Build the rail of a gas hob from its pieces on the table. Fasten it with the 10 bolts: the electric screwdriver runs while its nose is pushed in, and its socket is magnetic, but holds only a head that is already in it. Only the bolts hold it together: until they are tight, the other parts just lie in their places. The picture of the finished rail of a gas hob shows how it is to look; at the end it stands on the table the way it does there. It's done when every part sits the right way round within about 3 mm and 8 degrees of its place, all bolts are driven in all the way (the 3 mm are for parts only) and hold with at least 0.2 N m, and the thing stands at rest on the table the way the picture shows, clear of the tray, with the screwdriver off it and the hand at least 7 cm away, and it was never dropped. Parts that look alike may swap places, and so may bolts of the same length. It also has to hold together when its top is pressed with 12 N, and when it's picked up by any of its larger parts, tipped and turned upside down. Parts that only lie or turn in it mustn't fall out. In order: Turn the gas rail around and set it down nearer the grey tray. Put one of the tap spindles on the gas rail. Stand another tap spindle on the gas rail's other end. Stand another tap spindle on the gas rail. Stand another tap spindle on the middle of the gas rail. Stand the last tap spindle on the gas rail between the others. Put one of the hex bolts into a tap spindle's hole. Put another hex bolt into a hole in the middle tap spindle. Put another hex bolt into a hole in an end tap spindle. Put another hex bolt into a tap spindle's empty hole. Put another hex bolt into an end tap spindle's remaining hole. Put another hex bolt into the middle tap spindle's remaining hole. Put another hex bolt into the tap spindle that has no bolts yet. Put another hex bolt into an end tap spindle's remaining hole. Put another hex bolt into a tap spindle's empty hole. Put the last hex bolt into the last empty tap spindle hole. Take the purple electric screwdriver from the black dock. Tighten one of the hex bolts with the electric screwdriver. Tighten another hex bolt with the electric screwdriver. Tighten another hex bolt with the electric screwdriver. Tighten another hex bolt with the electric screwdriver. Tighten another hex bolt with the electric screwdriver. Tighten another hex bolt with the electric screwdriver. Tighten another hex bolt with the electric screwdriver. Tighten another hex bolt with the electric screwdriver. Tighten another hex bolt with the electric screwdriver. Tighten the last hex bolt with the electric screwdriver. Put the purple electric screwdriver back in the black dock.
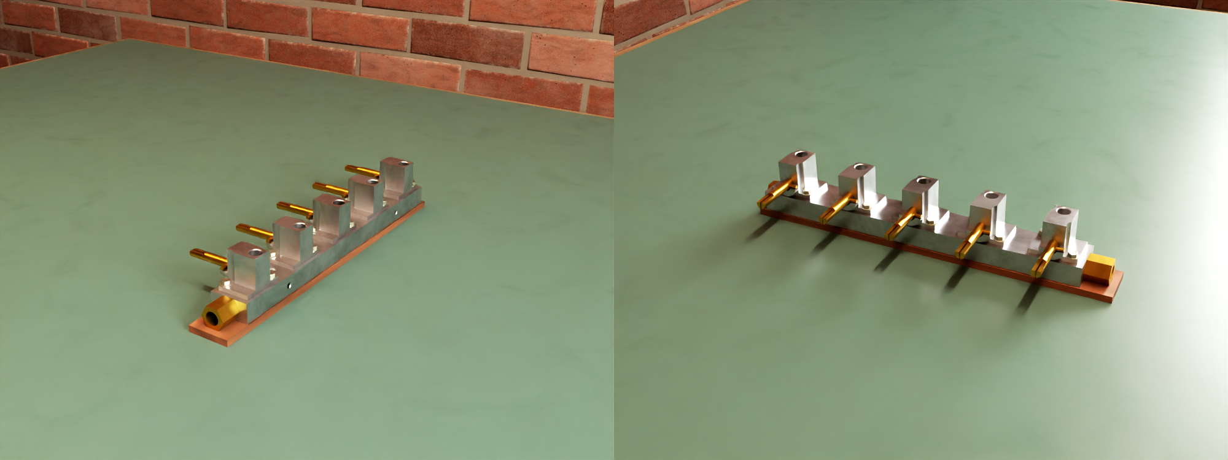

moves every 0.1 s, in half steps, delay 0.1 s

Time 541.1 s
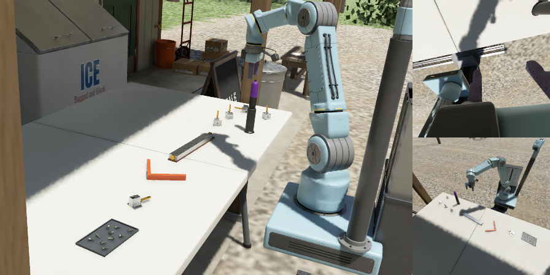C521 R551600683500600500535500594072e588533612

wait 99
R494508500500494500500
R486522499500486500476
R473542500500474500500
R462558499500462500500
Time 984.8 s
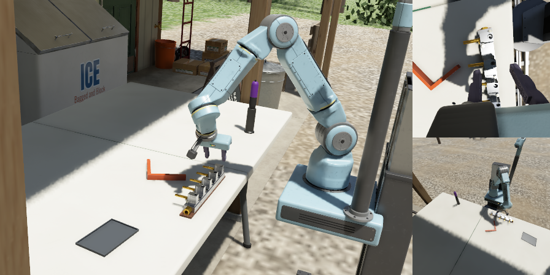C521 R516650606515592537595497470047e559544606

R511450530489490499500
R512446535489490499500
R512444535489488499500
R511440533489488499500
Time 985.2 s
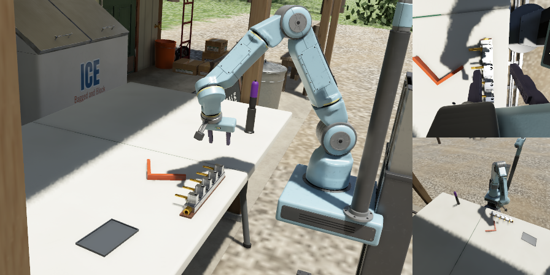C521 R519639613513594531597494478047e570537612

R511436536489486499500
R512434540489486499500
R516432548487484501500
R517432552487482501500
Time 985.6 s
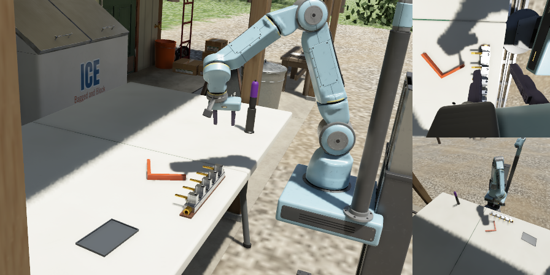C521 R521625621510597523599493489047e582531617

R520434558487480501500
R522442569487478501500
R525454582489476499500
R529472592493476498500
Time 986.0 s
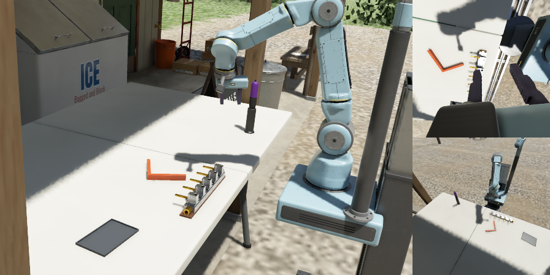C521 R526611635506599515600493506047e596527620

R532484598493474498500
R533492599494474500500
R533496599496474498500
R532498598496474498500
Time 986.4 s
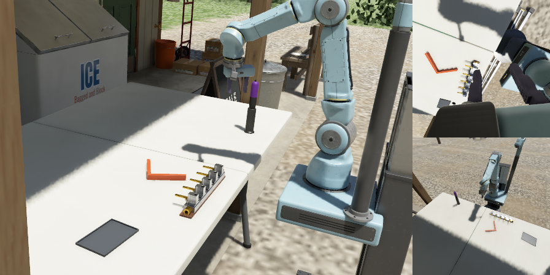C521 R533608656504599511597493525047e601526623

R531500601496474498500
R531500601496474498500
R533500602496474498500
R531500601497474500500
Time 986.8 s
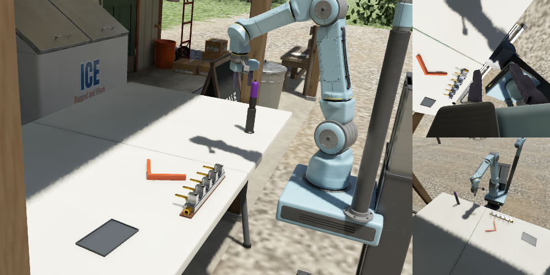C521 R540608678503600508590494544047e600527629

R534498601497474500500e496512549
R536500600496474501500
R536502600496474501500
R533506597497476500500
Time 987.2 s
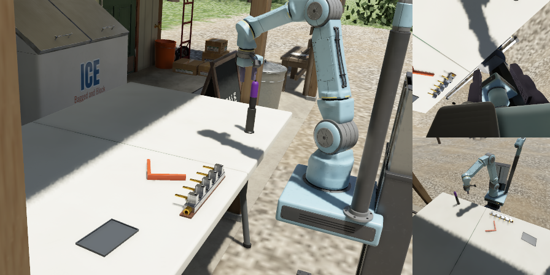C521 R548608703501600504578496563047e598531642

R530510596497476500500
R530510594497478500500
R532510592497480500500
R531514591499480501500
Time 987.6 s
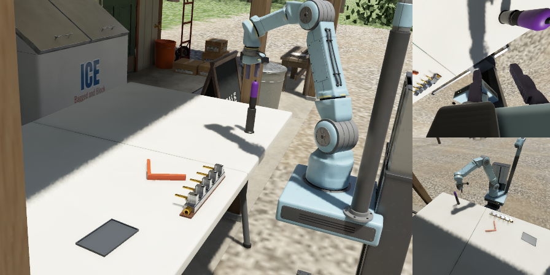C521 R555610723501600502566498575047e596536656

R529518587499480501500
R527518578499482501500
R523524565499486501500
R518538543499492501500
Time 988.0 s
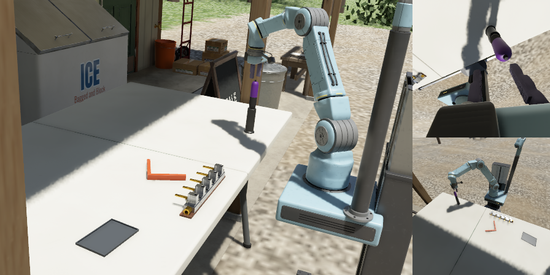C521 R560613739500600501556500583047e596542666

R507548523500496500500
R501546507
R497536500
R499526499500500500500
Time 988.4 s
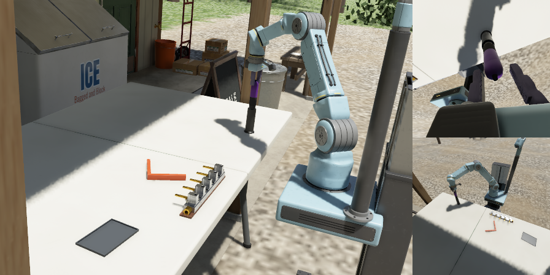C521 R562623743500600500554500584047e596547673

R500520500
R501514499
R500510497
hold
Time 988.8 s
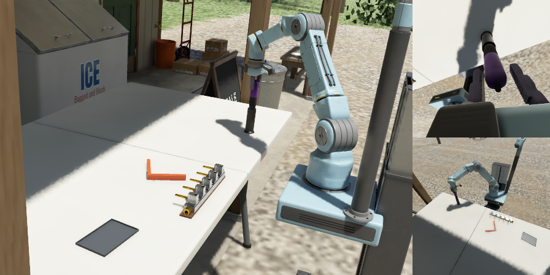C521 R562627743500600500554500584047e595548674

hold
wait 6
R500506500
R500516500
R500522500
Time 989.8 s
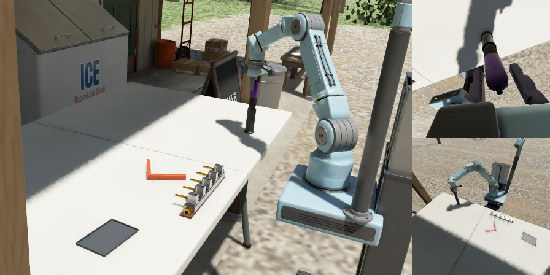C521 R561628743500600500554500584047e595548674

R500524500
R501518504
R505514509
R505506509
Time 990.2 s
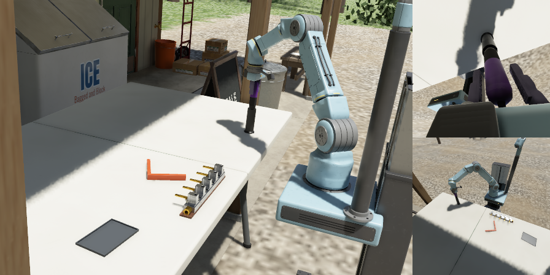C521 R562632744500600500554500584047e595549676

R503502503
hold
R500500500500500500460
R500500500500500500460
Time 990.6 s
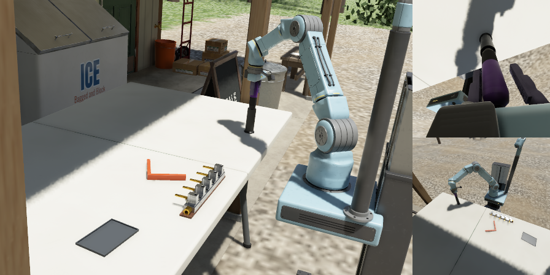C521 R562633744500600500554500584047e595550676

R500500500500500500460
R500500500500500500466
hold
hold
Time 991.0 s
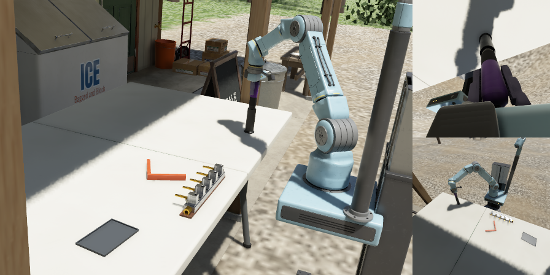C521 R562633744500600500554500584033e595550676

hold
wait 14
R500492500
R500474500
R500450500
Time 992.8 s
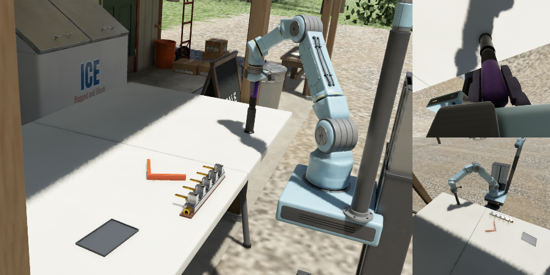C521 R562633744500600500554500584032e595550676

R499424499
R497408500
R500400500
R499404490
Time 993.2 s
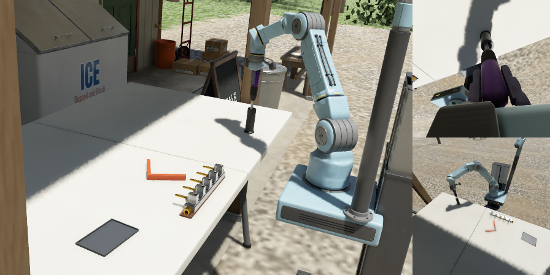C521 R562615744500600500554500584032e596546672

R495412470
R487432444
R480462421
R474482405
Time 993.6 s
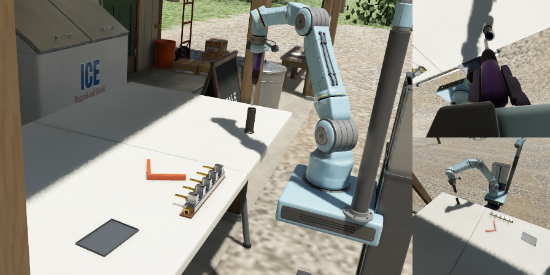C521 R561600738500600500554500584032e597541665

R470490398
R470494398
R472496394
R473496392
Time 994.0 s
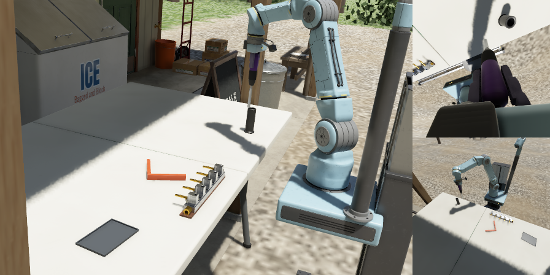C521 R555598717500600500554500584032e599533649

R473496392
R472498394
R471500397
R473498398
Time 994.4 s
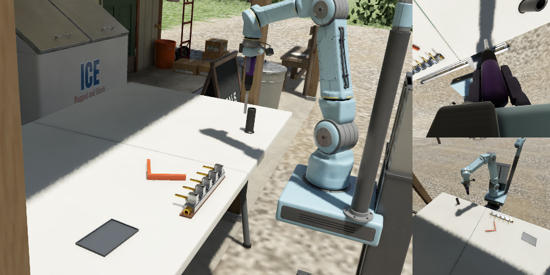C521 R549597693500600500554500584032e603528635

R473496398
R472496394
R470498395
R470498395
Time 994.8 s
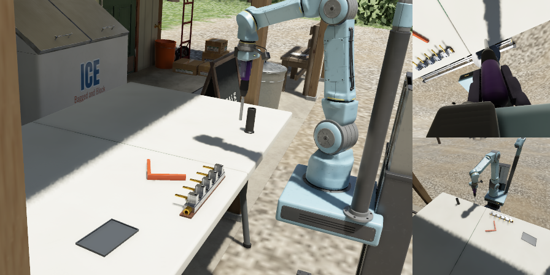C521 R543597670500600500554500584032e607525625

R471498397
R471498397
R470498395
R471506399
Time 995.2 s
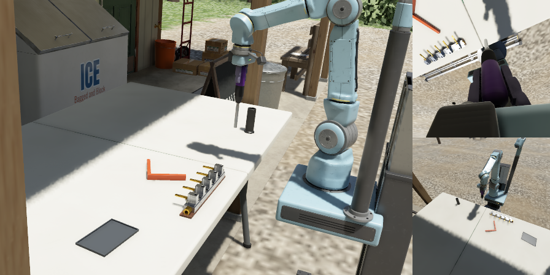C521 R536597648500600500554500584032e610525618

R475520404
R478538415
R481558437
R485568460
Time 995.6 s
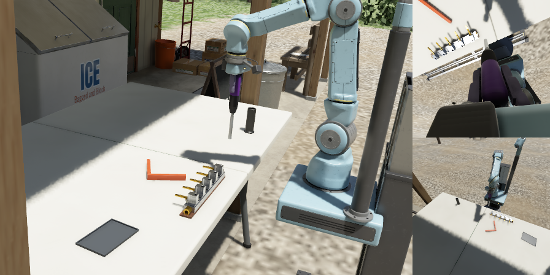C521 R531602627500600500554500584032e608525617

R490570474
R494562481e465506521
R495548488
R497534494
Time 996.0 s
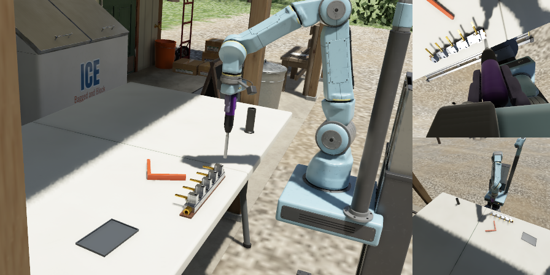C521 R528617620500600500554500584032e600526620

R497522494
R497514497
R499512499
R499508499
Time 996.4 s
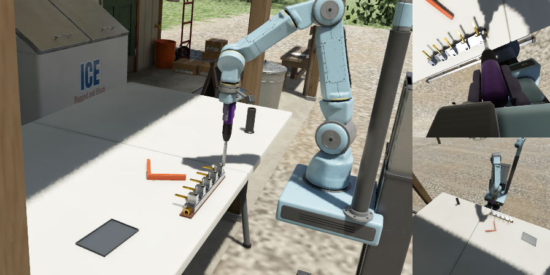C521 R528623618500600500554500584032e596527622

hold
hold
hold
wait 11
R501502499503500500500
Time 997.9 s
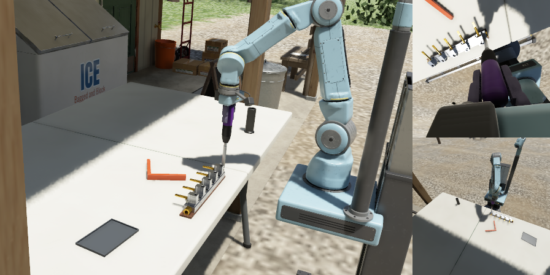C521 R527624618500600500554500584032e595527622

R500508497
R500510497
R500506500
R501506499
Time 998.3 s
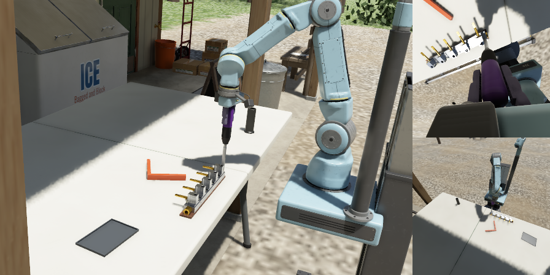C521 R527625618500600501554499584032e594528622

hold
hold
R500506500
R500508500
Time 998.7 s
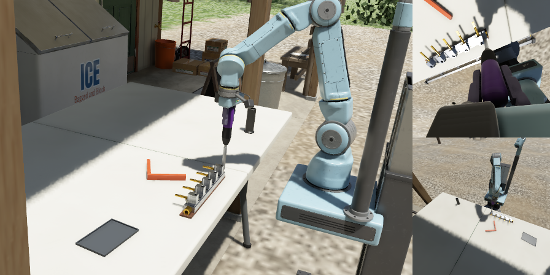C521 R527626617500600501554499584032e594528623

R501506499
R500508500
R499510501
hold
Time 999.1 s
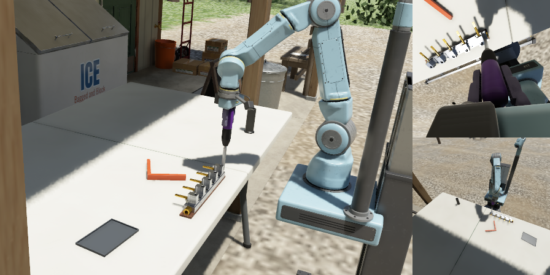C521 R527627617500600501554499584032e593528623

hold
R500508500
hold
hold
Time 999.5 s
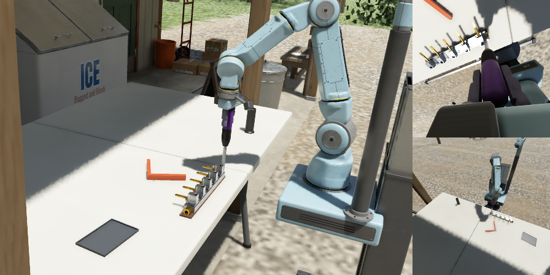C521 R527627617500600501554499584032e593528623

R501508501
hold
R501508501
hold
